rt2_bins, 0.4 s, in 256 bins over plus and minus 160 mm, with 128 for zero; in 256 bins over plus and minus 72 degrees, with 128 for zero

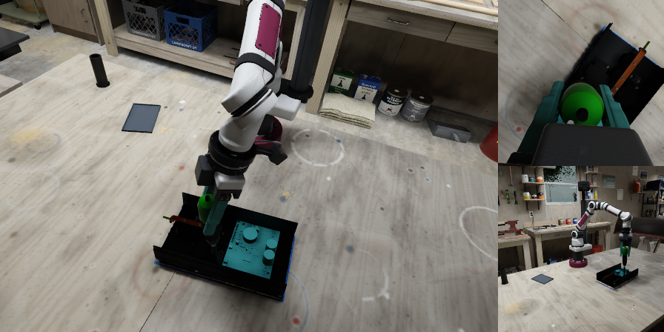R 480 67 970, 16 -18 -97, -81 -59 -2, 37. Camera 760 214 1432, -67 -20 -72, -36 93 8

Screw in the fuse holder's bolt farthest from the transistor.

0 128 128 125 128 128 128 190
